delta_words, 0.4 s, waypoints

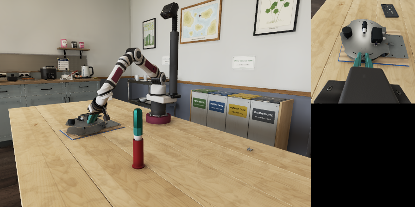R -345 298 1018, -48 71 52, 74 1 67, 10. Camera 377, 0 19 98, 100 -1 0

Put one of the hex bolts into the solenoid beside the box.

R left 5 up 32 away 23 tipaway 2 ccw 8 tipright 9 open 4
